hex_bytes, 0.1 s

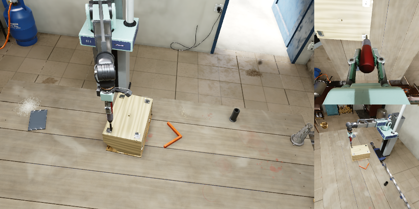R -145 982 815, 1 100 0, -7 0 -100, 31. Base. Camera 1339, 6 75 65, 100 -8 0

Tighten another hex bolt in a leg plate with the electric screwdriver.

8027FB814800800800C6C800800800
